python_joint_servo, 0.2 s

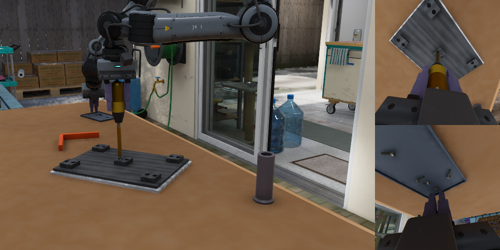R joints -1 49 -37 67 -27 -51 -27, 277 -564 29, -2 -46 -89, 100 -4 -1, 8. L joints -15 4 -19 109 -19 -94 -57, 308 116 179, 0 0 -100, -100 9 0, 35. Torso joints 648. Base. Camera 517 1144 400, -36 -90 -26, -93 37 1
right.servo_j([-0.022, 0.847, -0.650, 1.173, -0.470, -0.891, -0.471])
right.gripper.move(0.008)
left.servo_j([-0.267, 0.070, -0.333, 1.907, -0.325, -1.635, -1.000])
left.gripper.move(0.035)
torso.move(0.648)
base.move(0.000, 0.000, 0.000)

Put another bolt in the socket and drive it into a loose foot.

right.servo_j([-0.011, 0.833, -0.663, 1.146, -0.451, -0.884, -0.485])
right.gripper.move(0.009)
left.servo_j([-0.264, 0.067, -0.331, 1.906, -0.326, -1.637, -1.002])
left.gripper.move(0.026)
